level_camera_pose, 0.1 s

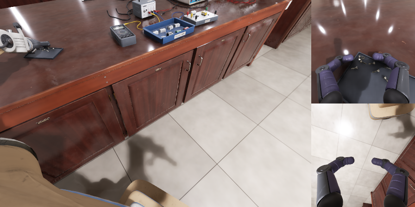R 493 294 67, 0 100 0, -79 0 61, 39, tips 0 -28 130, 0 27 131. L -609 362 682, -37 48 79, 90 -1 43, 44, tips 0 30 132, 0 -30 131. Base. Head 28 50. Camera 373, 0 77 64, 100 0 0
R623574267500600500421500561039t500500500i500500500 L348591420463548579590499543044t500500500i500500500 B500500500 E500500

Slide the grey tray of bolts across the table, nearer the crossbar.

L348587421463548579590499543045t500501500i500499500
